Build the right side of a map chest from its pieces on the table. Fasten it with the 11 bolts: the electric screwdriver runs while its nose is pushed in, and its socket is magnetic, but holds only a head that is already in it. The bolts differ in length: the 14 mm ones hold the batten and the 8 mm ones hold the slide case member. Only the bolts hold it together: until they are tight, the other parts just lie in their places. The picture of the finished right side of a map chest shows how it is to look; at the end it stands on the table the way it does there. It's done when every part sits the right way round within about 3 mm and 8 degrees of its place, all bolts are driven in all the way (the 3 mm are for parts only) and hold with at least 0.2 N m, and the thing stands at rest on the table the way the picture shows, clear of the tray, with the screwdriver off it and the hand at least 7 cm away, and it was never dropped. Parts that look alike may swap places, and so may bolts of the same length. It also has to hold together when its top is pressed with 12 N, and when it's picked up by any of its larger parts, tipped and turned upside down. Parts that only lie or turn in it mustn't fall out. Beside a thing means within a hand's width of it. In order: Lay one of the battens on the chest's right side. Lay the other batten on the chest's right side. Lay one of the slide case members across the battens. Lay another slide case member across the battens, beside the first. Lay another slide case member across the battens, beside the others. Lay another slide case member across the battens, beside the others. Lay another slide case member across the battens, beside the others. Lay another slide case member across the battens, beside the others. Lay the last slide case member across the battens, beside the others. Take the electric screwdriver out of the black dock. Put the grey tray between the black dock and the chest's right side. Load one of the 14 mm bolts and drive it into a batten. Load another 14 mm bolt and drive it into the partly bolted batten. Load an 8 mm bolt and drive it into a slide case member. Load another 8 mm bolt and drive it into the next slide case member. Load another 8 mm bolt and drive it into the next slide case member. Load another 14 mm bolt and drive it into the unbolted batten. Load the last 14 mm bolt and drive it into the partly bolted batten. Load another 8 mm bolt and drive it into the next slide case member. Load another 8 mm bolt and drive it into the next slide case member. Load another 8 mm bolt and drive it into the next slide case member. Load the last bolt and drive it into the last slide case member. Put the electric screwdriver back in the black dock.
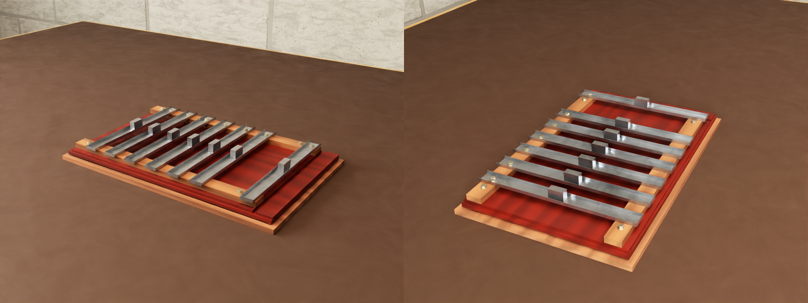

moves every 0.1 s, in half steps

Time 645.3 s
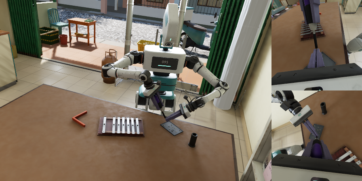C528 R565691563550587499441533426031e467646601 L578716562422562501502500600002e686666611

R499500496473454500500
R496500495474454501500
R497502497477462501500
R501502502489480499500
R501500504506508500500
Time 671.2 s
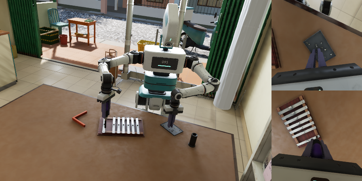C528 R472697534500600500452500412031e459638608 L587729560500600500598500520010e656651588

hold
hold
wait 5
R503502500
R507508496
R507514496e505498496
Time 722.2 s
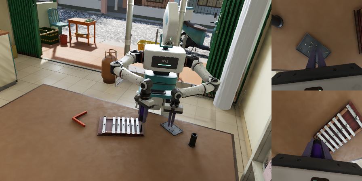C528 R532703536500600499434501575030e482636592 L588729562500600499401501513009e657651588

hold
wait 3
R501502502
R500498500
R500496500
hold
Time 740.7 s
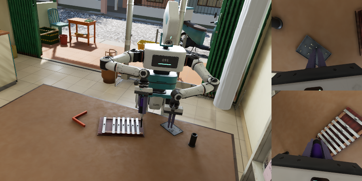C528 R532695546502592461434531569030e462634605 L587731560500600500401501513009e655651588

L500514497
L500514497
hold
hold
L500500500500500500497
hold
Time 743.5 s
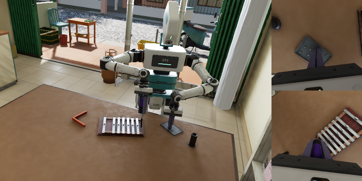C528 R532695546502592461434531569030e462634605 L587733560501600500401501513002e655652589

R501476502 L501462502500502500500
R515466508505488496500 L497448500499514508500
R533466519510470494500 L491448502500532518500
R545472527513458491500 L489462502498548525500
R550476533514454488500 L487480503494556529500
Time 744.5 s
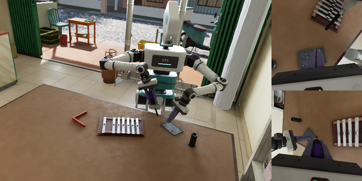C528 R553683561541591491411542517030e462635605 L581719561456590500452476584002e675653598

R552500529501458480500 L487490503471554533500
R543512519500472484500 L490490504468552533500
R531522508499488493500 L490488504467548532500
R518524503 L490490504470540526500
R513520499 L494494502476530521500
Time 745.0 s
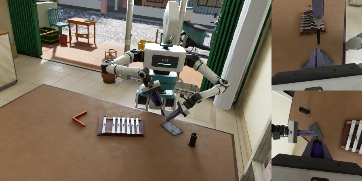C528 R562688564550587499413550501030e465640603 L578716562432574501497496600002e683659607

R506512498 L496496501485516513500
hold
R498498501
hold
hold
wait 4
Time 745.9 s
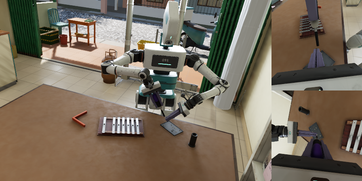C528 R563689564549587499413549501030e465641603 L578716562430571501501500600002e684661608

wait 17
R502500496
R502502490502498499500
R504504489
R503504492 L500500500500502500500
R503504495 L500498500
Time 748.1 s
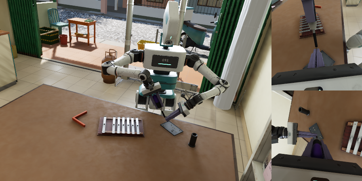C528 R564690562550587500413550501030e467642602 L578716562430571501502500600002e683661608

R503504497
R503504497492486499500e502496499
R503504497480466499500
R502502499473456500500
R498502501472454501500
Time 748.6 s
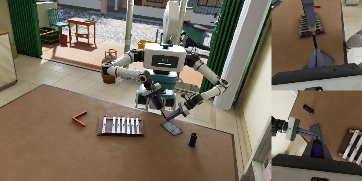C528 R564691562550586500416549476030e467642601 L578716562430571501502500600002e683661608

R500502503472454501500
R501502504472454501500
R503500503472452501500 L500496500
R504498502473452500500
R503498500474452501500
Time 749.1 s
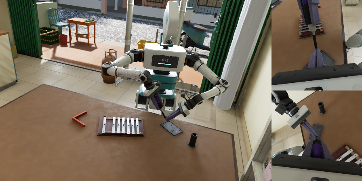C528 R564691562550587499434537434030e467643602 L578716562430571502502500600002e683661608

R504498499474452501500
R502498499473454500500
R497500497473454500500
R499500498480468499500
R500502500
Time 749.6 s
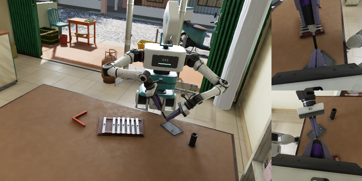C528 R564691562550586500471517406030e468644601 L578715562430571501502500600001e683661608

R501500502510520502500
R500500500528550502500
R500500500538566501500
R499500498541572499500e497490500
R500500500540572500500
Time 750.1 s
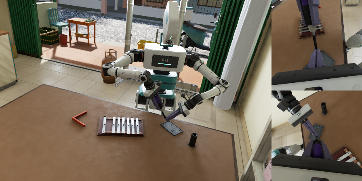C528 R565691562550587500435537434030e468643601 L578716562430571502502500600001e683661608

R500498500540572500500
R500498500541572499500
R498500501541570499500
R500500500524542500500
R500500500503504500500
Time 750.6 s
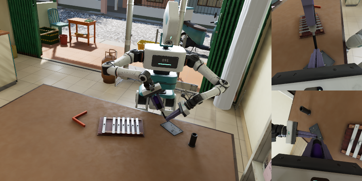C528 R565691562550587499414550496030e467642602 L578716562430571502502500600001e683661608

R498498501494488500500
R497496500
R497496500
hold
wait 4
R500500500
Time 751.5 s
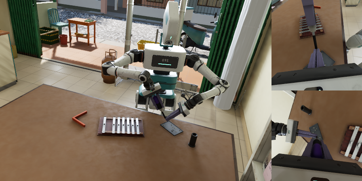C528 R564691562550586500414550491030e467642602 L578715562430571501502500600002e683661608

R501502502
R501504502
R501502502
hold
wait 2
L500498500498500501514
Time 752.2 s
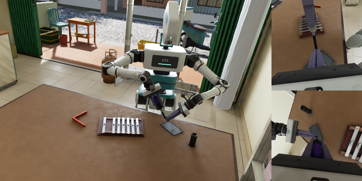C528 R565692562550586500414550491030e467642602 L578716562430571502502500600002e683661608

L498498501498500501510
hold
hold
L499498498
hold
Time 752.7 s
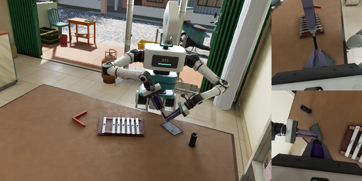C528 R565692562550586500414550491030e467642601 L578715562430571501502501600012e684661608

hold
hold
hold
hold
hold
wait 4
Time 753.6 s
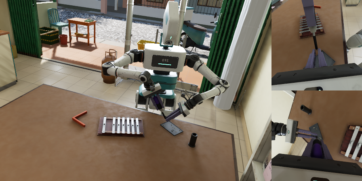C528 R565692562550586500414550491030e467642601 L578716562430571501502501600012e684661608

hold
hold
hold
hold
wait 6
R497496500 L501500502
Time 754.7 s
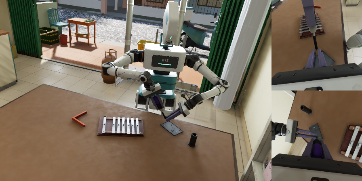C528 R565692562550586500414550490030e467642601 L578716562430571501502501600012e684661608

R493486498 L507494502502498499500
R487476498498498501500 L511490501506494498500
R478472496494492502500 L511496498522476492500
R471474491490482506500 L508506501539456484500e495476485
R467486484485468510500 L505512503545446482500
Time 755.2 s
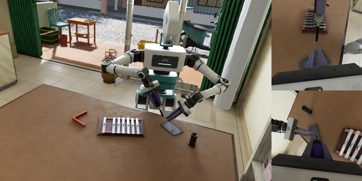C528 R559686560547588500414546479030e466639602 L581715562436577500478481596012e684658607

R470498478479460513500 L504512502545444482500
R471504475478456514500 L505514503544444483500
R471504475478454514500 L507512502541442483500
R469504477481454514500 L507514502540440482500
R466506476482454513500 L506512500537438481500
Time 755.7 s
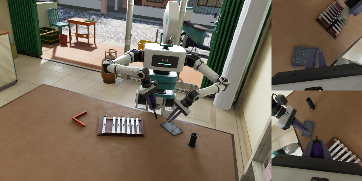C528 R551688554535594500427527437030e468637600 L582719562449586501429458556012e680654602

R469506477483452514500 L506512500534438481500
R469504477483452514500 L506510500531436481503
R469504477485452513500 L507512502530436482500
R469504477486452515500 L507512502528434484500e479488481
R469506477488450516500 L506512500527434482500
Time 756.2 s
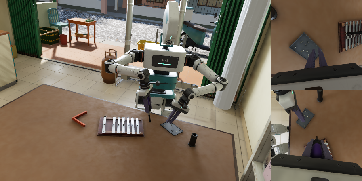C528 R543690548523597500458510410030e472636598 L584722563463593500407463499014e675652598

R468504475489450515500 L506512500524434482496
R471504475491450514500 L504512502521432482500
R471504475492450512500 L507512502518430481500
R469504477493450514500 L507512502517430483505
R468504475495450515500 L505512503514430483500
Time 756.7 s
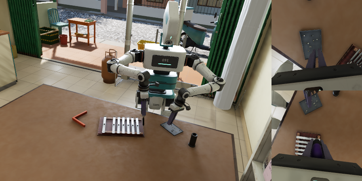C528 R534691541510599500504500400030e476634595 L586726563479598500425484436010e668651593

R468506475496450514500 L505510503511430482500
R472508477498454513500 L507510502510430484500
R481518485498466510500 L507510502508432482500
R491526492498480507500 L507510502506436482500
R495524497 L506508500501444486500
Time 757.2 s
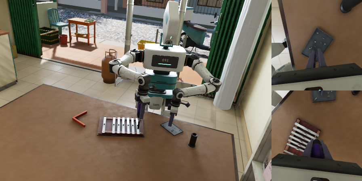C528 R527697536499600500539500408030e480634593 L587729564497600500483500401010e660652590

R497518500500498500500 L503506500501458492500
L501504502500478494500e490496495
hold
hold
hold
R500498500
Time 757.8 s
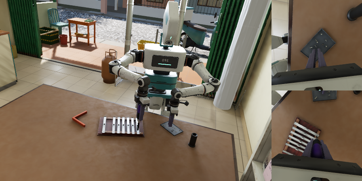C528 R527698536499600500540500408030e480635593 L588729564501600500497500400010e657652589

hold
hold
hold
hold
hold
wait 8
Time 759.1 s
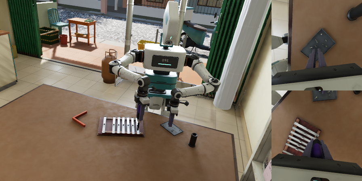C528 R527698536499600500540500408030e480635593 L588729564501600500497500400010e657652589

hold
hold
hold
hold
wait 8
R500500500
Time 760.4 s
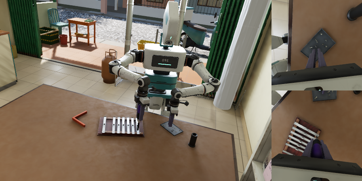C528 R527698536499600500540500408030e480635593 L588729564501600500497500400010e657652589

R506506500e500496500
R508512501
R506512500
R503512500499500498500
R503512500
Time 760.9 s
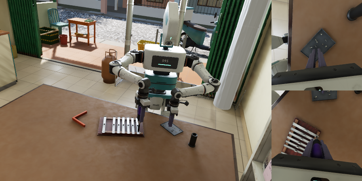C528 R528702536500600500540500408030e480636593 L588729564501600500497500400010e658653589

R500508500
hold
R500500500
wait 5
R501498502
R501500502
R500504500
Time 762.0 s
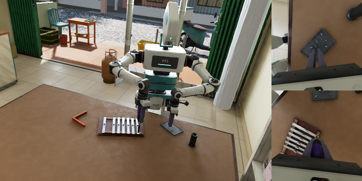C528 R528703536500600500540500408030e480637593 L588729564501600500497500400010e658653589

R498504491509500498500
R494504484519500494500
R507504486517500507500
R523506499503500524500
R525504513484498527500
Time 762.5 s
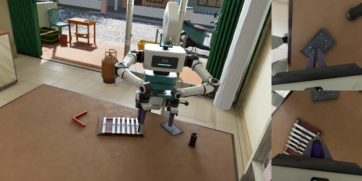C528 R530704534494599509539511408030e491636589 L588729564501600500497500400010e657653589

R512504526471498515500
R494504529469498492500
R478502524476498473500
R471502509494500466500
R471500491514498467500
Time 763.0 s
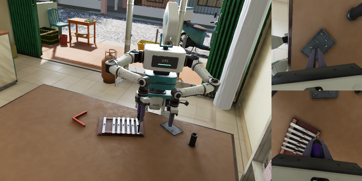C528 R528704540502599487539487409030e471637598 L587729564501600500497500400010e658653589

R482500476527498479500
R498500470533498498500
R515500474527498516500
R528502486515498529500
R533502501498498534500
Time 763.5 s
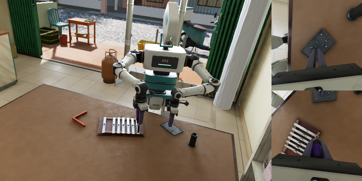C528 R528704533501599512540510409030e489636590 L588729564501600500497500400010e658653589

R526502517480498528500
R511502525471498512500
R491502521475500490500
R482500510489500478500
R485502495506500482500
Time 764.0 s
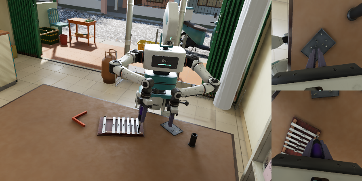C528 R529704538495600492540495408030e478635594 L587729564501600500497500400010e658653589

R494502487515500490500
hold
R500502497502500499500
hold
hold
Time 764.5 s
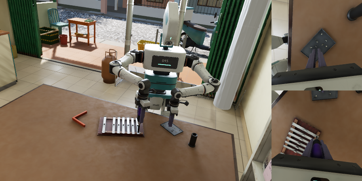C528 R528703536500600500540500408030e480636593 L588729564501600500497500400010e658653589

hold
R502504499
R500504500
R501508502
R500512503
R500514503
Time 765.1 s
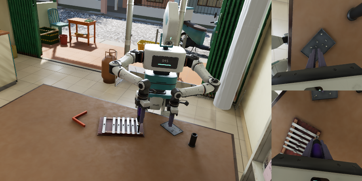C528 R528704536500600499540499408030e480636593 L588729564501600500497500400010e658653589

hold
R501512502
hold
hold
hold
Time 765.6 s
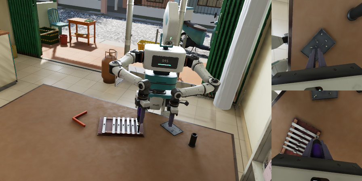C528 R528705536499600499540499408030e480636593 L588729564501600500497500400010e658653589

hold
hold
hold
R500512503
hold
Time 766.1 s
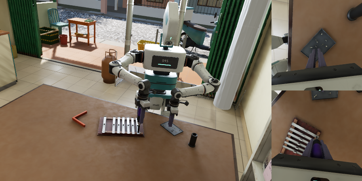C528 R528705537500600499540499408030e480636593 L588729564501600500497500400010e658653589

hold
hold
hold
hold
hold
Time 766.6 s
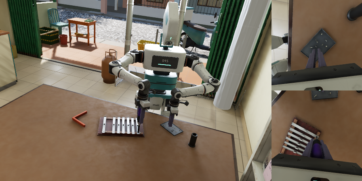C528 R528705537500600499540499408030e479636594 L588729564501600500497500400010e658653589

hold
hold
hold
hold
hold
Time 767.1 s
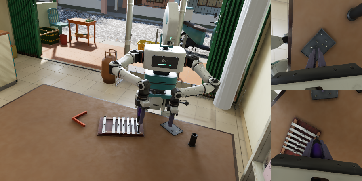C528 R528705537500600499540499408030e479636594 L588729564501600500497500400010e658653589

R501502502
R500496500
hold
hold
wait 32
R501506502
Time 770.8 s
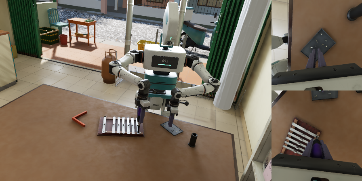C528 R528704536500600499540499408030e480636593 L588729564501600500497500400010e658653589

R501510502
R500514503
R501514504
R500512503
R500512503
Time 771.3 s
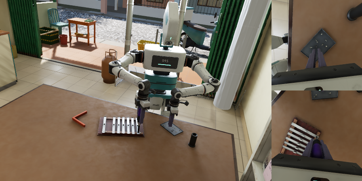C528 R528705537500600498540499408030e479637594 L588729564501600500497500400010e658653589

hold
hold
R500512503
hold
hold
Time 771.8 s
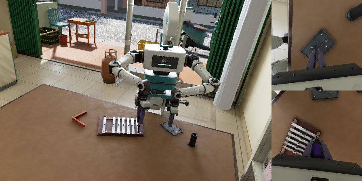C528 R528705537500600498540499408030e479637594 L588729564501600500497500400010e658653589

hold
hold
hold
hold
hold
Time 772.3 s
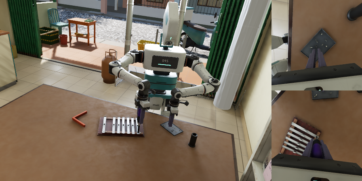C528 R528705537500600498540499408030e479637594 L588729564501600500497500400010e658653589

hold
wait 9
R500508503
R501502502
R500496500
R500498500
